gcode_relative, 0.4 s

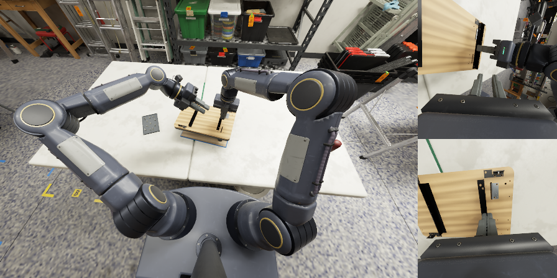R 522 -18 142, 0 9 -100, -17 -98 -9, 0. L 469 68 245, 0 -79 -62, 0 -62 79, 21. Base. Camera 42 8 694, 52 5 -85, 10 -100 0

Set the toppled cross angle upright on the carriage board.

T1 G91 G1 X1.5 Y-1.0 Z-20.3 A-3.1 B0.4 C-0.8 S0.0
